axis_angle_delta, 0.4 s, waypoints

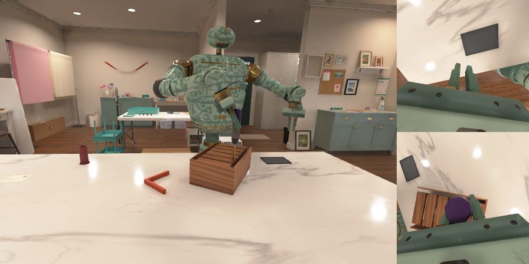R 574 -127 265, 18 45 -88, 93 -37 0, 30. L 379 330 188, 0 -1 -100, -64 -77 1, 13. Base. Camera 1278 -523 417, -93 30 -23, 31 95 2

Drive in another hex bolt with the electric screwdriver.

right position: 0.0 0.0 -0.4; rotation: -0.62 0.78 0.13 0.2; gripper: 0.0
left position: 0.1 0.0 0.0
base: 0.0 0.0 0.0
